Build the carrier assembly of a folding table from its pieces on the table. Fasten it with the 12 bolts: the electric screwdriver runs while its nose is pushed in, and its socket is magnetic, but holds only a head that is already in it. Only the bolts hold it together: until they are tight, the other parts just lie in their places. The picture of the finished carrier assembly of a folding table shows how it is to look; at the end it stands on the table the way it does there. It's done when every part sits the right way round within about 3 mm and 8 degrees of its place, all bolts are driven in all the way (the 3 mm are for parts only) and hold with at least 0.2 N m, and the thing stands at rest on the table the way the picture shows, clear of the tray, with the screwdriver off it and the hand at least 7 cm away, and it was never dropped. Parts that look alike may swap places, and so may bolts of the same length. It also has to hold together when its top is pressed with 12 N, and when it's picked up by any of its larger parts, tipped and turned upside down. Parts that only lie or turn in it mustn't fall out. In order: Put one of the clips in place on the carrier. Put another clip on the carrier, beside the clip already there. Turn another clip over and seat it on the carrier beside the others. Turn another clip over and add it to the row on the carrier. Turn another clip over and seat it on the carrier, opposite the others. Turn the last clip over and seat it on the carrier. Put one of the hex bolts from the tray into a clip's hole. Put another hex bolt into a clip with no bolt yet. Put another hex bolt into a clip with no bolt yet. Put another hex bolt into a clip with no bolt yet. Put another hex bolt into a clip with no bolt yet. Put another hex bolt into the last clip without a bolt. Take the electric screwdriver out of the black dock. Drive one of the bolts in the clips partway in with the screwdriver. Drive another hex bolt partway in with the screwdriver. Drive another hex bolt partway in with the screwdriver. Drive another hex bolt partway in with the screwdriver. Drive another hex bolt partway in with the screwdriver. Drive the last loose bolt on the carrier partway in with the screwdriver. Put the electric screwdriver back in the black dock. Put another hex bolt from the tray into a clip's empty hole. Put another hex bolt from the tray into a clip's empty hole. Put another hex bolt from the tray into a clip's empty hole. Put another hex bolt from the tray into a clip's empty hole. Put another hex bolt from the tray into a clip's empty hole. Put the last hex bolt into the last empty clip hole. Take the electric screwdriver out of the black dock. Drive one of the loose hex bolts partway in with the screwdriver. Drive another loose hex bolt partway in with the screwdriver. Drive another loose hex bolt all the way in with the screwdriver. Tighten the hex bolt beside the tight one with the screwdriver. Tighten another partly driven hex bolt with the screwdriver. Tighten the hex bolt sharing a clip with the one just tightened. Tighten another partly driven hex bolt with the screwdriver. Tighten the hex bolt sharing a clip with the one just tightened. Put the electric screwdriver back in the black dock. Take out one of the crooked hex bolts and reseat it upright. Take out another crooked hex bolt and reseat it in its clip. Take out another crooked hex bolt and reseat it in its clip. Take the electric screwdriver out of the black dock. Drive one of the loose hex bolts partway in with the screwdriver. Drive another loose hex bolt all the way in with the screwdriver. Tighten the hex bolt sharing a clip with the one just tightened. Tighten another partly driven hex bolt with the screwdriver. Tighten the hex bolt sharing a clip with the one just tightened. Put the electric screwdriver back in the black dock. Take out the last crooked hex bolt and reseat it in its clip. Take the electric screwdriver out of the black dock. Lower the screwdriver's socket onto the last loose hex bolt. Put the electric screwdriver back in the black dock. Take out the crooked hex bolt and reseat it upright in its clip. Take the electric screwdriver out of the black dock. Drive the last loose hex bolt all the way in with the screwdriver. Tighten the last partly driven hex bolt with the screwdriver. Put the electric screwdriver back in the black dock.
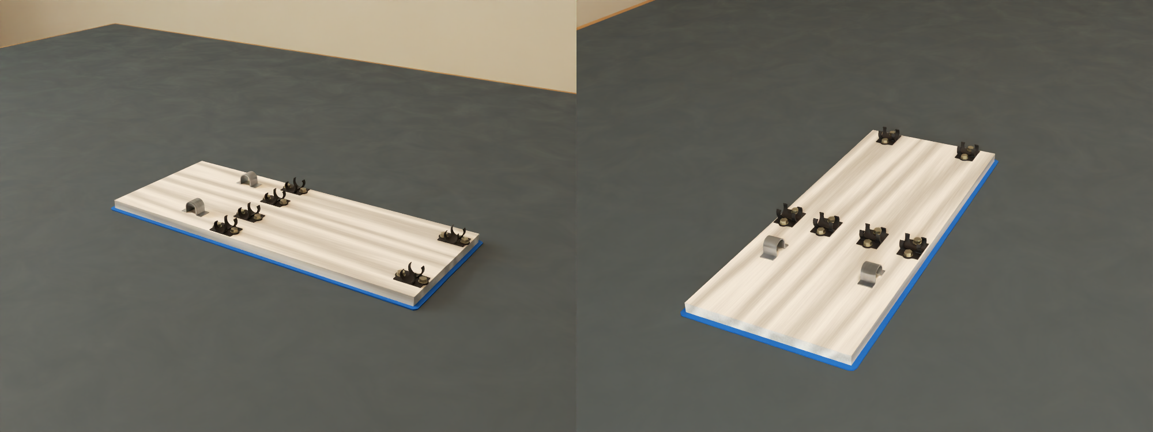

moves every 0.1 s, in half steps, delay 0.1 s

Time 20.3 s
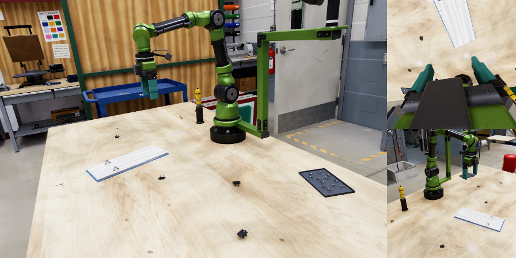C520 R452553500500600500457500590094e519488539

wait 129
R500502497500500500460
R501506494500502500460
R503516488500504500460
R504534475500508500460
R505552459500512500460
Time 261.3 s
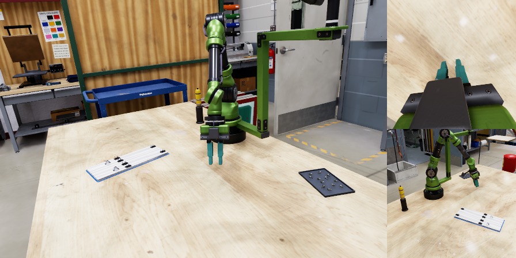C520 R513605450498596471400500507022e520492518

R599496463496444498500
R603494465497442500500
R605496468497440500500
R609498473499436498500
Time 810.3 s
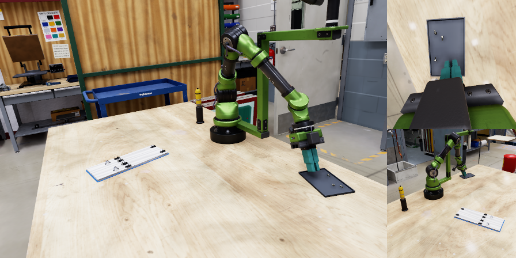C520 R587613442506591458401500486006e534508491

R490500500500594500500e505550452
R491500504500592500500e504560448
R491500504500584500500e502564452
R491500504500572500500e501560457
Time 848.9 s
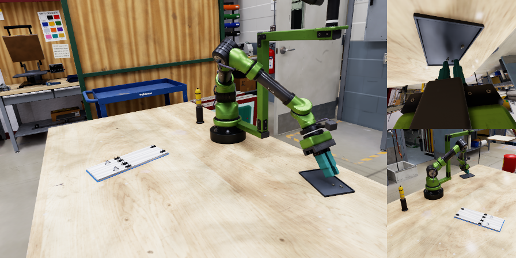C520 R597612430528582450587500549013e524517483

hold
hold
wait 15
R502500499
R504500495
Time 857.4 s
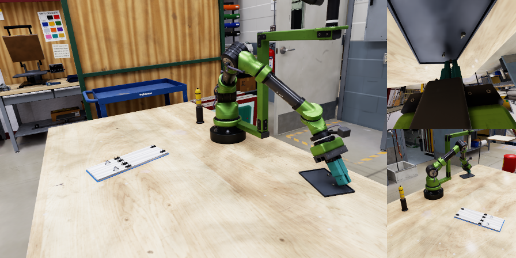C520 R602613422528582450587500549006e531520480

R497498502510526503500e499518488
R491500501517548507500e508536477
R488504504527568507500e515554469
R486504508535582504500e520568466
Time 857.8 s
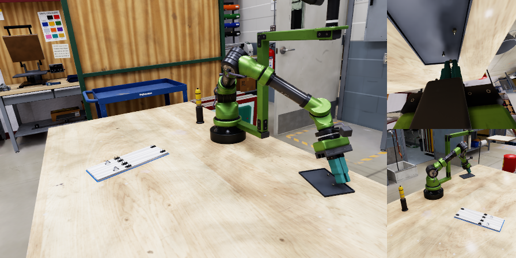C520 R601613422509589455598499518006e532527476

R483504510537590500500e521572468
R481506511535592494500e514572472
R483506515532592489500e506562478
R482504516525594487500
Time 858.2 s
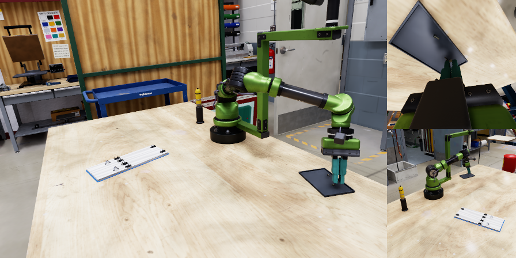C520 R597614424491598482588499452006e535542470

R483502517519594486500e487526492
R486502518515592484500
R488504518508592484500
R490502520503592488500e463512497
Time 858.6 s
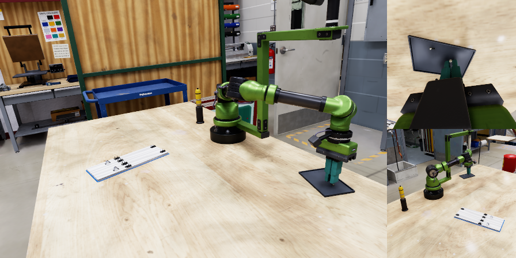C520 R594614428496600498537500407006e530546469

R491502521503592490500
R492500520502592496500
R494500519501592502500e486506501
R496500518502594506500
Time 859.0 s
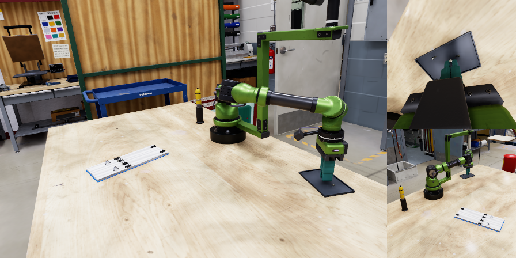C520 R592615432499600501470500404006e525548469

R497500520506594508500
R500498517508592511500e516506498
R502498516514592512500
R502498516521594512500
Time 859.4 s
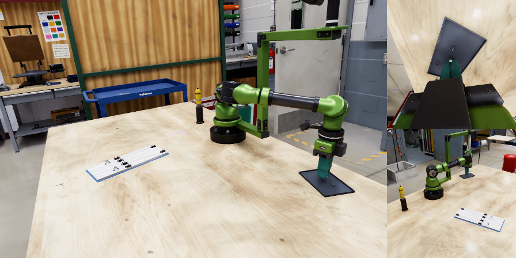C520 R592614436495599510416501445006e528549468

R501498514527594510500e515522497
R501498512529592506500
R503498510533592501500
R503496508535592494500e462546495
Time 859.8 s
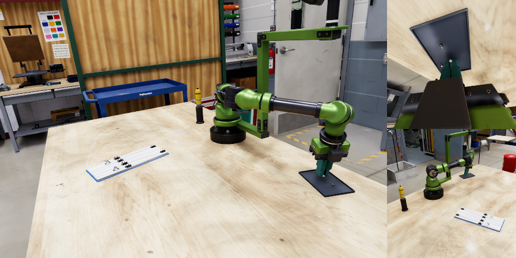C520 R593614439504594532401501512006e528554467

R502496506535588490500
R500496503529578486500
R501498502522562486500e433554509
R500500500515540489500
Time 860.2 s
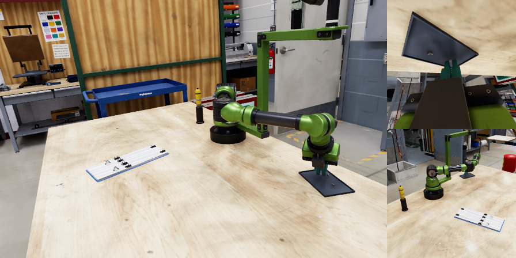C520 R593613440534584542423500564006e515566468

R498502501508522494500
R498506501
R501510502
R501512502
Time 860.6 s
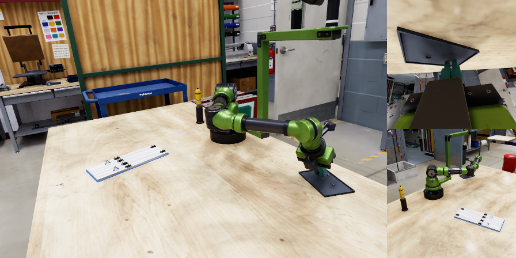C520 R593614440541582541429500571006e512569469

R500510500
R500508500
hold
hold
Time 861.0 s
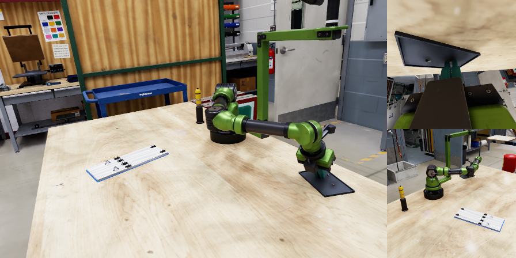C520 R593616440540582541429499571006e512570469

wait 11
R500500500500500500508
hold
hold
hold
hold
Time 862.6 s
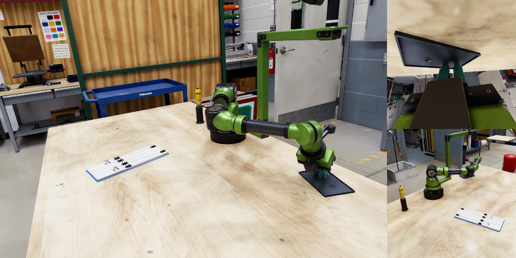C520 R593616440540582541429500571014e512570469

hold
R499500498502500496500
R499498498507500493500
R497498500512500486500
R498498501520500480500
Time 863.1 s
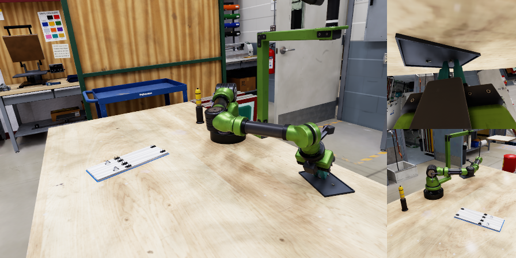C520 R593615440545577545429500571014e512572469

R499498498525500477500
R499498498526500474500
R499498498526500474500
R499498498526500474500
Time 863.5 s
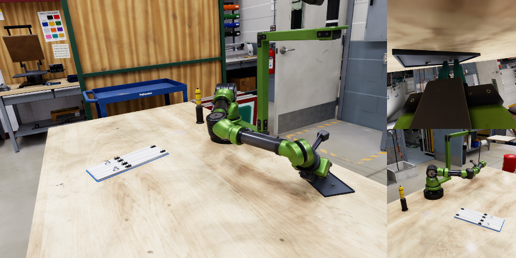C520 R592615439558558558429500571014e514577469

R499498498526500474500
R498498497522500476500
R499498498519500482500
R499498498512500489500
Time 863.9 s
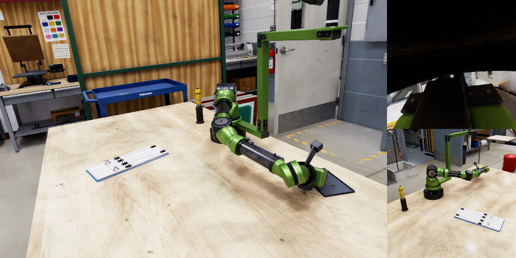C520 R592614439566537565429500571014e518582469

R500500500505500494500
R500500500503500498500
hold
hold
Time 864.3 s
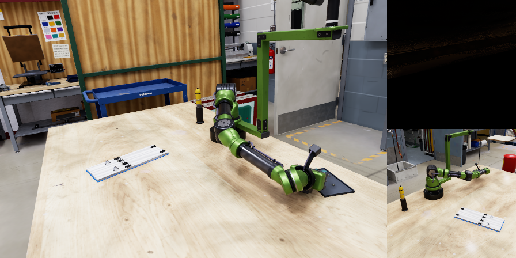C520 R592614439567533567429500571014e519583469

hold
Re507426485
hold
R495500494
hold
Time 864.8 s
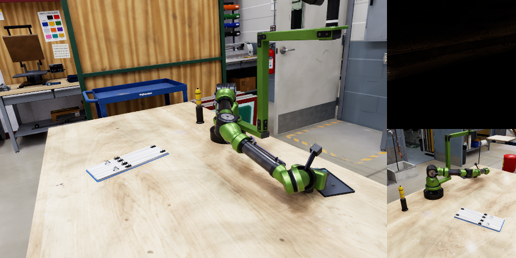C520 R592614439566534567429500571014e520573468

hold
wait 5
R500500500500500500486
hold
hold
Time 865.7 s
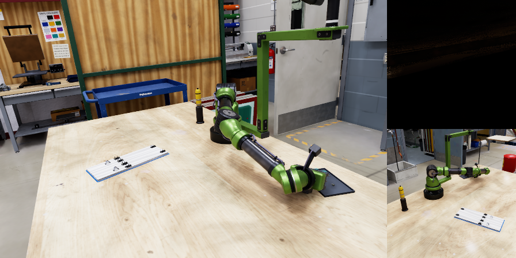C520 R592614439567533567429500571014e520574468

hold
hold
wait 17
R500498500
R500492500
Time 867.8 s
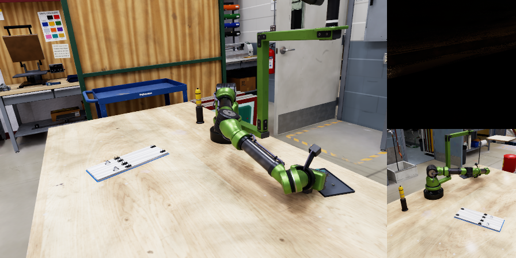C520 R592614439567533567429500571006e520573468

R498482501
R497470500498504501500
R489468498497512502500
R473476497493528507500
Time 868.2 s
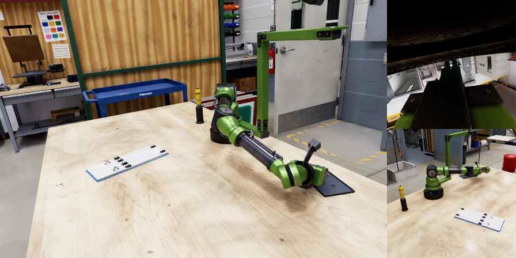C520 R591609439569535564432500573006e515569468

R456488494489544515500
R443494492488558521500
R434496491489566523500e365446576
R426498490491576529500
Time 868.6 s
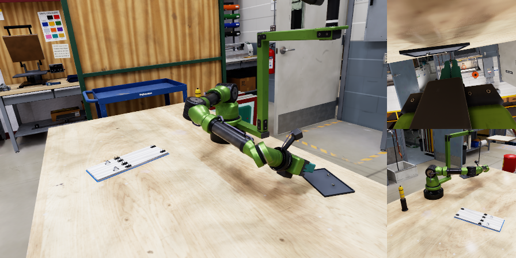C520 R579607437582549530466500594006e486559480

R417498488496586535500
R413500489501590536500
R414502491505588534500
R413502489512584533500
